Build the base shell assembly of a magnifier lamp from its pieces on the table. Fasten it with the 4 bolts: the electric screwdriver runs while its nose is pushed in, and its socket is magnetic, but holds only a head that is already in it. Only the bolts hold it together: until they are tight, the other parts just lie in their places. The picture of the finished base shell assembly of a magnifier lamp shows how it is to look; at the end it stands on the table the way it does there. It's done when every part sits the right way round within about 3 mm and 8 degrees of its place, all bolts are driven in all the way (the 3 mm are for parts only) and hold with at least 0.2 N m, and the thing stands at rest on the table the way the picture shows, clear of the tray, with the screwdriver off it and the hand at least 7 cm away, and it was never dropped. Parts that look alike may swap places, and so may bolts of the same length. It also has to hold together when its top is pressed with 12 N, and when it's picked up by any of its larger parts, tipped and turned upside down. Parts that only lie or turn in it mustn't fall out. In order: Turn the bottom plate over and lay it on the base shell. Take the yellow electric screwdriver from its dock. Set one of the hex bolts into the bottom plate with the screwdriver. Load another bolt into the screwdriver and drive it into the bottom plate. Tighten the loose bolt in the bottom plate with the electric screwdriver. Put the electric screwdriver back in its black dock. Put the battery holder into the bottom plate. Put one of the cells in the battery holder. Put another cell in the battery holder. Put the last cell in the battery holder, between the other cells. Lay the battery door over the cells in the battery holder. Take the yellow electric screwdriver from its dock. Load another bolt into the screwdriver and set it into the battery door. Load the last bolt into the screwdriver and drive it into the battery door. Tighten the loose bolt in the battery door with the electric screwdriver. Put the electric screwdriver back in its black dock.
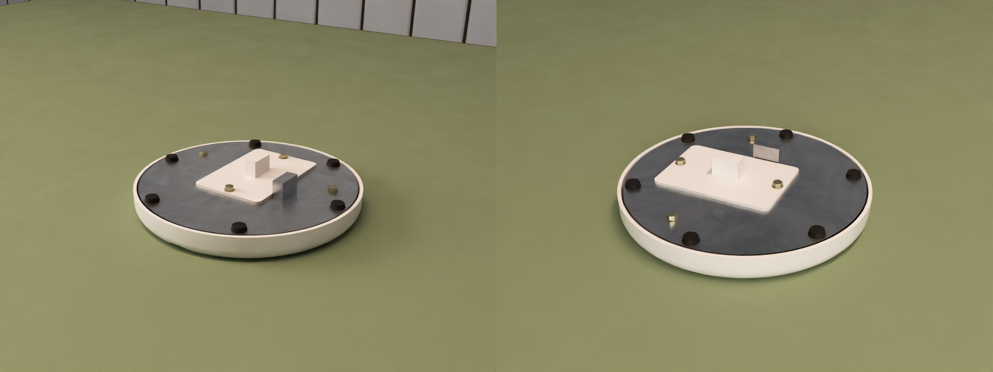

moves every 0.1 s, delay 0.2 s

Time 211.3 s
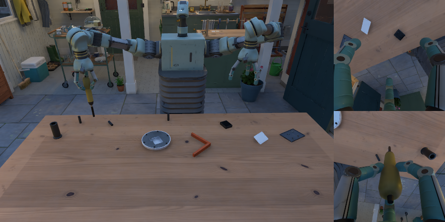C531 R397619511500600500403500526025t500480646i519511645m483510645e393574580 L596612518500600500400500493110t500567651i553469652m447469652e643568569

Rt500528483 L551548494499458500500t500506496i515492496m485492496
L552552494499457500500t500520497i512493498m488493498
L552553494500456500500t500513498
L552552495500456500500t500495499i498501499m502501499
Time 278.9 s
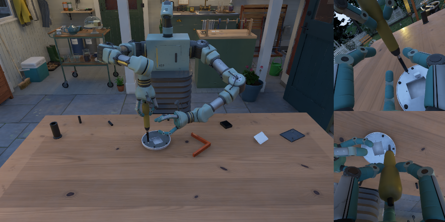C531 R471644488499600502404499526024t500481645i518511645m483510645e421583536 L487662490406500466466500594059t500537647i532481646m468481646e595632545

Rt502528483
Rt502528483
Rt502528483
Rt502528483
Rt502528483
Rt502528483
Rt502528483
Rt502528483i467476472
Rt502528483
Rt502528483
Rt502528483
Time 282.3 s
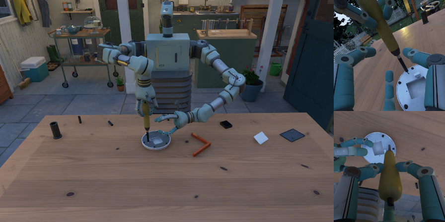C531 R471644488499600502404499526024t500481645i518511645m483510645e421583536 L487662490406500466466500594059t500537647i532481646m468481646e595632545

Rt502528483
Rt502528483
Rt502528483
Rt502528483
Rt502528483
Rt502528483
Rt502528483
Rt502528483
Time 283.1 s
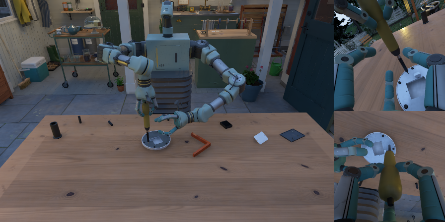C531 R471644488499600502404499526024t500481645i518511645m483510645e421583536 L487662490406500466466500594059t500537647i532481646m468481646e595632545

Rt502528483
R499498502t502528483
R499499502t502528483
R498499502t502528483
Rt502528483
Rt502528483
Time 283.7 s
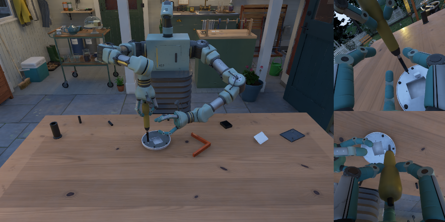C531 R471644488499600502404499526024t500481645i518511645m483510645e421583536 L487662490406500466466500594059t500537647i532481646m468481646e595632545

Rt502528483
R500498502t502528483
R500499502t502528483
Rt502528483
Rt502528483
R499499502t502528483
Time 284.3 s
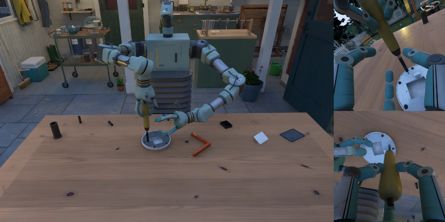C531 R471644488499600502404499526024t500481645i518511645m483510645e421584536 L487662490406500466466500594059t500537647i532481646m468481646e595632545

Rt502528483
R500500502t502528483
R500499501t502528483
R500500501t502528483
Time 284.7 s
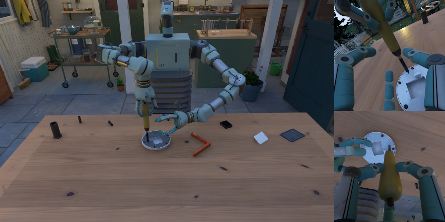C531 R470645488499600502404499526024t500481645i518511645m483510645e421584536 L487662490406500466466500594059t500537647i532481646m468481646e595632545

Rt502528483
Rt502528483
Rt502528483
Rt502528483
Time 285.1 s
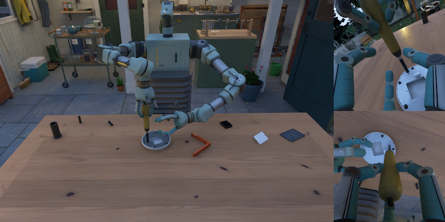C531 R470645488499600502404499526024t500481645i518511645m483510645e421584536 L487662490406500466466500594059t500537647i532481646m468481646e595632545

Rt502528483
Rt502528483
Rt502528483
Rt502528483
Rt502528483
Rt502528483
Rt502528483
Rt502528483
Rt502528483
Rt502528483
Rt502528483
Rt502528483
Rt502528483
Rt502528483
Rt502528483
Rt502528483
Rt502528483
Rt502528483
Rt502528483
Rt502528483
Rt502528483
Rt502528483
Rt502528484
Rt502528484
R500500501t502528483
R500501501t502528483
R500502502t502529483
R500501502t502528483
R499501502t502528483
R499501502t502528483i466476471
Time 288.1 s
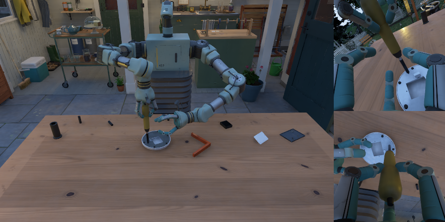C531 R471646488499600502404499526024t500481645i518511645m483509645e421585536 L487662490406500466466500594059t500537647i532481646m468481646e595632545

R499502502t502528483
Rt502528483
R500502501t502528483
R500503501t502528483i466477472 L499499501
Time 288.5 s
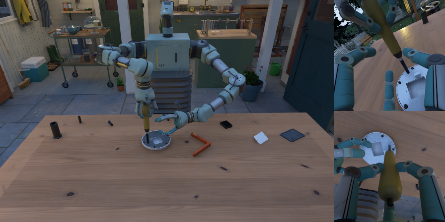C531 R470647488499600502404499526024t500481645i518511645m483509645e420585536 L487662490406500466466500594059t500537647i532481646m468481646e595632545

Rt502528483
R499503501t502528483
Rt502528483
Rt502528483
Rt502528483
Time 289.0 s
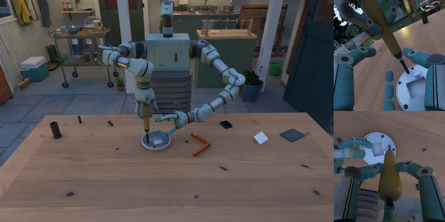C531 R471647488499600502404499527024t500481645i518511645m483509645e420586536 L487662490406500466466500594059t500537647i532481646m468481646e595632545

Rt502528483
Rt502528483
Rt502528483
Rt502528483
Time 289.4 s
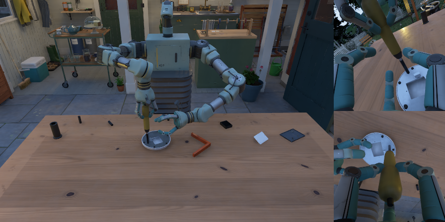C531 R471647488499600502404499526024t500481645i518511645m483509645e420586536 L487662490406500466466500594059t500537647i532481646m468481646e595632545

Rt502528483
Rt502528483
Rt502528483
Rt502528483
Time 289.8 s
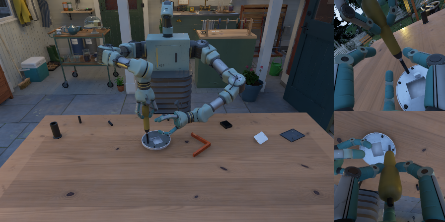C531 R471647488499600502404499526024t500481645i518511645m483509645e420586536 L487662490406500466466500594059t500537647i532481646m468481646e595632545

Rt502528483
Rt502528483
Rt502528483
Rt502528483
Rt502528483
Rt502528483
Rt502528483
Rt502528483
Rt502528483
Rt502528483
Rt502528483
Rt502528483
Rt502528483
Rt502528483
Rt502528483
Rt502528483
Rt502528483
Rt502528483
Rt502528483
Rt502528483
Rt502528483
Rt502528483
Rt502528483m528484481
Rt502528483
Rt502528483 L501499502500500499500
R500499502t502528483 L505499503500499496500
R500497502t502528483 L507500504500497492500
R500495502t502528483 L508500505500495487500
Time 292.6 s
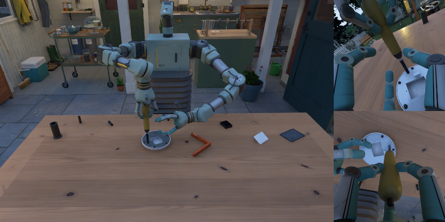C531 R470647488499600502404499527024t500481645i518511645m483509645e420586536 L487662490406500466466500594059t500537647i532481646m468481646e595632545

R500495502t502528483 L506501506500494483500
R500493502t502528483m528484480 L505502506500494481500
R500492502t502528483i467477472 L503502508500495480500
R500491502t502528483i467477473 L503502509501495479500
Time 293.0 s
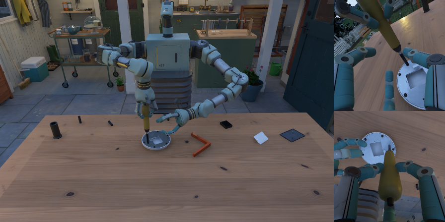C531 R471647488499600502404499526024t500481645i518511645m483510645e421585536 L489663490409514461461505592059t500537647i532481646m468481646e599631548

R499492502t502528483i466477472 L503502508501494477500
R499494501t502528483 L505502506502493475500t500499500m501500500e491502496
Rt502528483 L507501506506494471500t500492498i491505498m509505498
Rt502528483 L510500508511495468500t500484495i481511493m519511493
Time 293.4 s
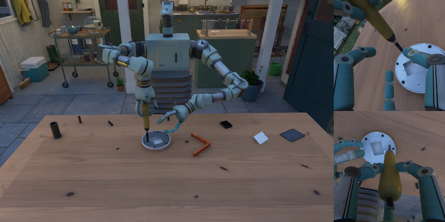C531 R471645488499600502404499526024t500481645i518511645m483510645e421584536 L491665493418536456458514590059t500537647i532481646m468481646e601641553

Rt502528483 L513499511517497466500t500474490i470518485m530517485
Rt502528483 L514499513520499465500t500477491i473516486m527515486
R500498502t502528483 L515498514523500465500t500479490i477513486m523513486
Rt502528483 L514498513522500467500t500490498i489505497m510506497
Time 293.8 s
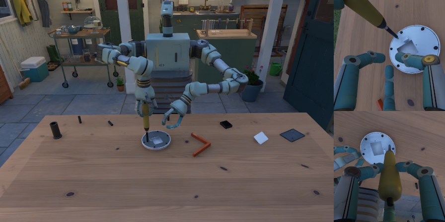C531 R470644488499600502404499526024t500481645i518511645m483510645e421584536 L495666495438567459459518590010t500516640i510495637m490494637e597631546

Rt502528483 L511498511518500474500t500488496i484507492m515507492
Rt502528483 L508498508512500482500t500486494i482508490m517509490
Rt502528483 Lt500511506i512490509m487491509
Rt502528483 L502499503503500496500
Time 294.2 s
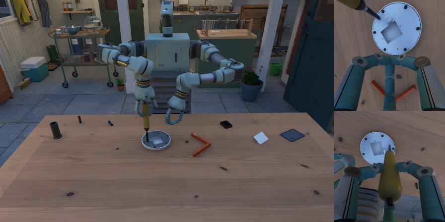C531 R470645488499600502404499526024t500481645i518511645m483510645e421584536 L499667499464590476464511593000t500509640i506499638m494498638e587610537

Rt502528483 Li512491507
Rt502528483 Lm494496503
Rt502528483
Rt502528483 L500498501t500502500
